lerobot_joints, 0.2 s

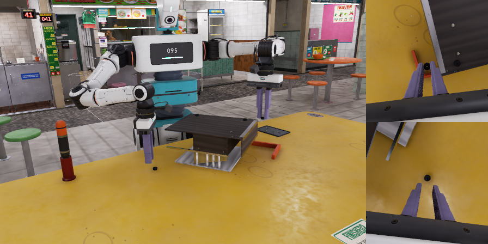R joints 55 36 -62 96 -117 99 -18, 470 -184 48, 0 0 -100, 94 -34 0, 27. L joints 95 51 -92 94 -87 91 -7, 492 282 173, -1 0 -100, -76 -65 0, 16. Torso joints 346. Base. Camera 1507 -321 500, -93 25 -29, 27 96 -4
{"right_j1.pos": 55.4, "right_j2.pos": 35.6, "right_j3.pos": -61.5, "right_j4.pos": 96.4, "right_j5.pos": -116.7, "right_j6.pos": 98.9, "right_j7.pos": -18.2, "right_grip.pos": 21, "left_j1.pos": 94.6, "left_j2.pos": 51.1, "left_j3.pos": -92.5, "left_j4.pos": 93.7, "left_j5.pos": -86.9, "left_j6.pos": 91.3, "left_j7.pos": -7.1, "left_grip.pos": 13, "t1.pos": 345.8, "forward.pos": 0.0, "left.pos": 0.0, "turn_left.pos": 0.0}

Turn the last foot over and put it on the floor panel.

{"right_j1.pos": 54.9, "right_j2.pos": 35.5, "right_j3.pos": -61.8, "right_j4.pos": 95.9, "right_j5.pos": -117.2, "right_j6.pos": 98.0, "right_j7.pos": -18.5, "right_grip.pos": 21, "left_j1.pos": 95.5, "left_j2.pos": 43.0, "left_j3.pos": -92.4, "left_j4.pos": 89.0, "left_j5.pos": -86.1, "left_j6.pos": 91.4, "left_j7.pos": -1.7, "left_grip.pos": 10, "t1.pos": 349.9, "forward.pos": 0.0, "left.pos": 0.0, "turn_left.pos": 0.0}
